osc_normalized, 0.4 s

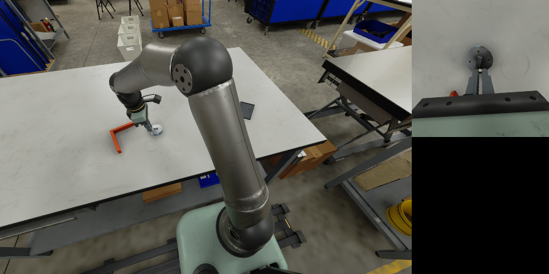R 495 264 34, 0 -8 -100, -100 2 -1, 6. Base. Camera 4 131 548, 58 -15 -80, -25 -97 0

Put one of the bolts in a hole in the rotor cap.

[0.004, -0.007, -0.009, 0.000, 0.000, 0.000, 1.00, 0.000, 0.000, 0.000]
